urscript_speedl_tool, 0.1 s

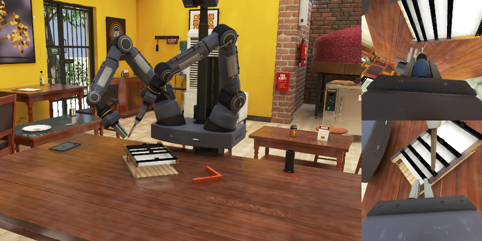R -264 411 1631, 65 75 -8, -26 12 -96, 11. L -176 293 1563, -47 86 20, -6 20 -98, 34. Base. Camera 535, 0 20 98, 100 -2 0

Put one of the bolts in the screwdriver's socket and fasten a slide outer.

speedl(in_tool([0.011, 0.012, -0.029, -0.05, -0.03, 0.08]), a=5) # right
rq_move(231) # right
speedl(in_tool([-0.019, 0.156, -0.024, -0.29, 0.34, -0.46]), a=5) # left
rq_move(200) # left
set_base([0.000, 0.000, 0.00])
